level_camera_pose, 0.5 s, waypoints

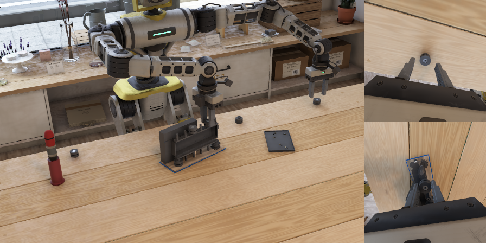R 59 863 1594, 1 100 1, 63 0 -78, 29. L 538 939 1950, 0 100 0, -93 -1 -36, 52. Base. Camera 1752, -2 47 88, 100 4 0
R515716649501600501563500422029 L635735738500600500407499464052 B500500500

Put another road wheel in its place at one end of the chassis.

R515717649501600501563500422044 L635736738
